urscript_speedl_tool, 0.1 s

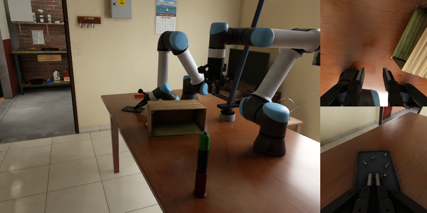R -158 532 1588, -75 60 29, 36 -1 93, 6. L 258 259 1065, 1 100 0, -50 0 87, 39. Camera 561, 1 31 95, 100 -2 0

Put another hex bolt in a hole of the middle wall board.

speedl(in_tool([0.058, -0.009, -0.073, 0.01, -0.07, 0.16]), a=5) # right
rq_move(255) # right
speedl(in_tool([0.000, 0.000, 0.000, 0.00, 0.00, 0.00]), a=5) # left
rq_move(140) # left
